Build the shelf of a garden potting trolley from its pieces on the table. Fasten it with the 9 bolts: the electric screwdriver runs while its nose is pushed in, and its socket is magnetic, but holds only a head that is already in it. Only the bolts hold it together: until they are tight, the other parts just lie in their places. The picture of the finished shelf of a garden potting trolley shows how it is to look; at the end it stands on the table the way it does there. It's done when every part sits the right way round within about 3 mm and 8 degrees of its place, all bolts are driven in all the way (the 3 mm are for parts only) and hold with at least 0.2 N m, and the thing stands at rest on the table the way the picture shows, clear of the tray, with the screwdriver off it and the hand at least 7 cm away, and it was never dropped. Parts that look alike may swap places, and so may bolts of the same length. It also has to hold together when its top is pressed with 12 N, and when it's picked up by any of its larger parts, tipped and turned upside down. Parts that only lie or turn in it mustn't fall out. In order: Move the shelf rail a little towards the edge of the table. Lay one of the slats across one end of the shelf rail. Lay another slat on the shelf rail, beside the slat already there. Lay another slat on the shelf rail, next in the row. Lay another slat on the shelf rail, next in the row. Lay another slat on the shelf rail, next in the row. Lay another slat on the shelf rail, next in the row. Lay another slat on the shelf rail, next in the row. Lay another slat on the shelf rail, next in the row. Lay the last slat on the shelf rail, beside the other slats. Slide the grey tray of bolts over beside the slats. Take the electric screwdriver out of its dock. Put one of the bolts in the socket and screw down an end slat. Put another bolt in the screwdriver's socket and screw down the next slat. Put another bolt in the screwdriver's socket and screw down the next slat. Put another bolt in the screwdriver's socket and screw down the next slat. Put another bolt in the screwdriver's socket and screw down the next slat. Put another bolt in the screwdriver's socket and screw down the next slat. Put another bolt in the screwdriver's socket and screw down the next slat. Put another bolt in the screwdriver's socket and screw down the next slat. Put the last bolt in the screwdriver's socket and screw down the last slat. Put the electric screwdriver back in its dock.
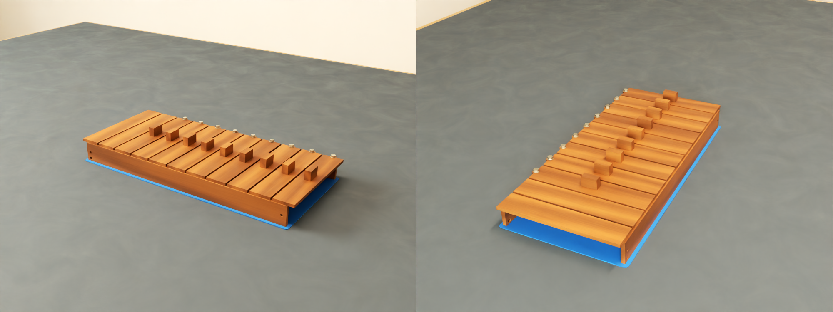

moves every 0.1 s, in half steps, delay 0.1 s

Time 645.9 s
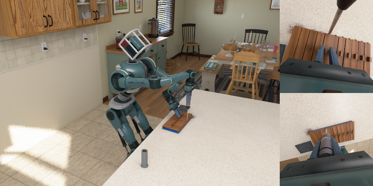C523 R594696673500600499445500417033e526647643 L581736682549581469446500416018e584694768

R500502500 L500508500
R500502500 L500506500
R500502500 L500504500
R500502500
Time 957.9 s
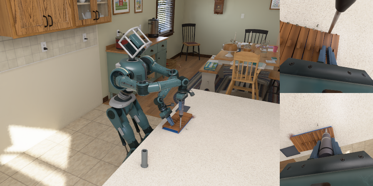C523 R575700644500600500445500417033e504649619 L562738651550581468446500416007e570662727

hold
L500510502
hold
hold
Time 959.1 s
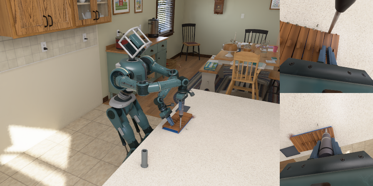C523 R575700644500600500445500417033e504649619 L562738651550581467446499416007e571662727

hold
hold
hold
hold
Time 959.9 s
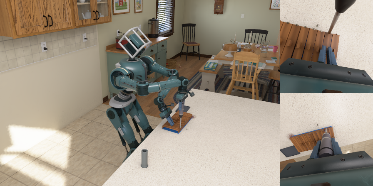C523 R575700644500600500445500417033e504649619 L562738651550580467446499416007e571662727

hold
hold
hold
R500510500
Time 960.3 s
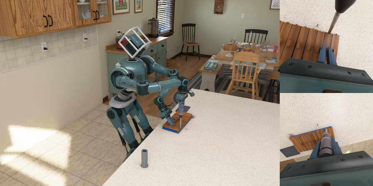C523 R575700644500600500445500417033e504649619 L562738651550580467446499416007e571662727

hold
hold
hold
hold
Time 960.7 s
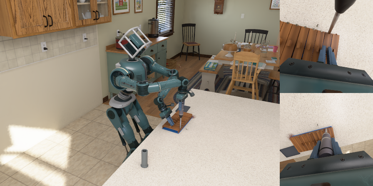C523 R575700644500600500445500417033e504649619 L562738651550580467446499416007e571662727

hold
hold
R500510498
hold
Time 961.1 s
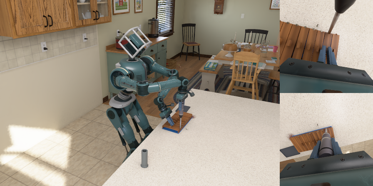C523 R575700644500600500445500417032e504649619 L562738651550580467446499416007e571662727

hold
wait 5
Re504556501 Le505642550
hold
L502512502501498504500
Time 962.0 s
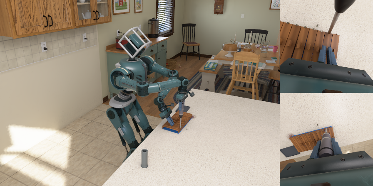C523 R575700644500600500445500417032e505653619 L562738651550580468445500416007e572668729

L502510502
hold
hold
hold
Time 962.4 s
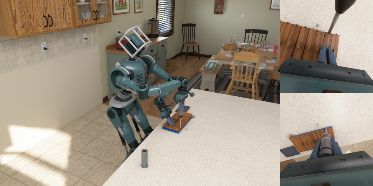C523 R575700643500600500445500417032e505656619 L562738651550581468446500416007e571679733

R500508500
L500512502
R500510500
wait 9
R500508498
R500504498
R500496498
R500488500
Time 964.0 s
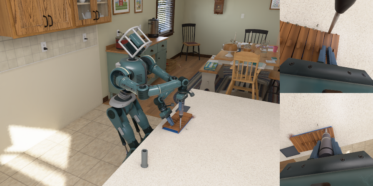C523 R575700643500600500445500417032e505656619 L562738651549581468446499416007e571679733

R498476500
R498458500 L500512502502500502514
R500458500 L500508500502500502511
R502472500 L500504500
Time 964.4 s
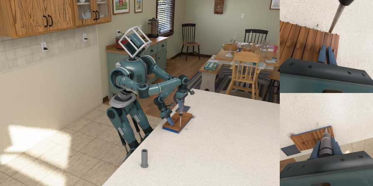C523 R575696644500600500445500417032e505653619 L562738651549581468446500416007e571679733

R502484500 L500498500
L500496500
hold
hold
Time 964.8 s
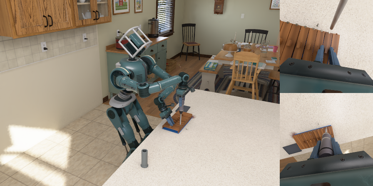C523 R575692644500600500445500417032e506652620 L562738651549581469446500416018e571679733

L500494500
L500486500
L498474500
L498460500
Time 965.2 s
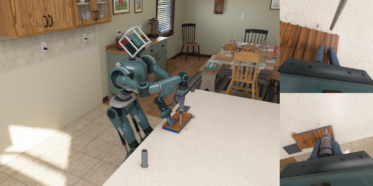C523 R575692644500600500445500417032e506652620 L562737651549581469446500416018e572678733

L498460500
L500468500
L500484500
hold
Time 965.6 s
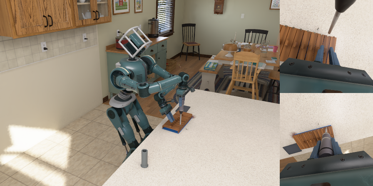C523 R575692644500600500445500417032e506652620 L562729652549581469446500416018e573674733

hold
L500500500
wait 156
R498496498 L498498500500500500503
R497492497 L491494506
R497486495 L481488514498498500492
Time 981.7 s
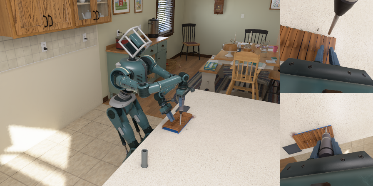C523 R575692643500600500445500417032e506652620 L562728652549581469446500416021e573674733

R494476489 L467478527497494503500
R491470486 L463474537494484509494
R492474490 L486484538486466519500
R494482493e493482497 L517496533478446531500
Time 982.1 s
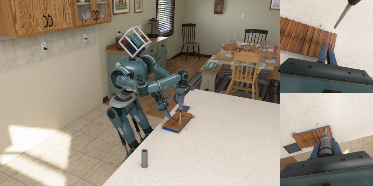C523 R573687641500600500445500417032e504650619 L555724657548582469453494412008e574674734

R499490496 L543506528475432536500
L554508523475428538500
L558508520475426536500
L559508518476424534500
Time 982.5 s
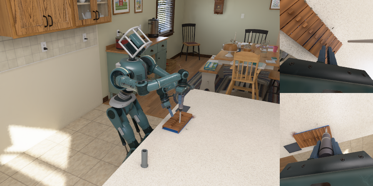C523 R573686640500600500445500417032e504648618 L564725663539588475503471404008e577681742

L557508519480424533500
L556508521482422532500
L554508521482420530500
L551508518486420530500
